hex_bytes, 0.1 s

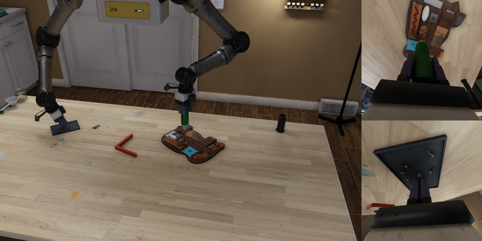R -650 988 1539, 31 94 16, -44 0 90, 2. L 18 807 1371, -1 100 0, 64 0 77, 37. Base. Camera 1780, 0 53 85, 100 0 0

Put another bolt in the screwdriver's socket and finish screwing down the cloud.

7A47D479D7F87EB871FF480080180F800800800FFF800800800
